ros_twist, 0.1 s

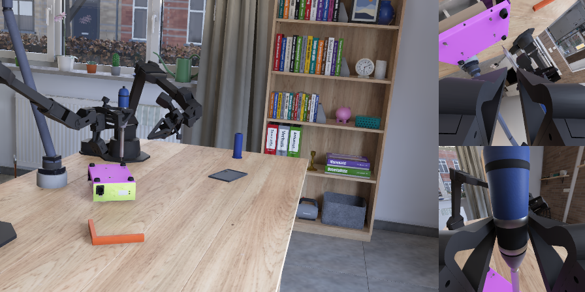R 268 -4 1042, 40 91 8, 91 -41 0, 34. L 328 61 960, -55 -75 -37, 49 -64 59, 13. Camera 897 -1465 1298, -21 95 -22, 97 23 7

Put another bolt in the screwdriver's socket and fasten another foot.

right_twist: {linear: {x: -0.078, y: -0.163, z: -0.046}, angular: {x: -0.02, y: -0.01, z: 0.03}}
right_gripper: {position: 0.029}
left_twist: {linear: {x: -0.091, y: -0.120, z: -0.020}, angular: {x: -0.15, y: -1.03, z: -0.56}}
left_gripper: {position: 0.013}
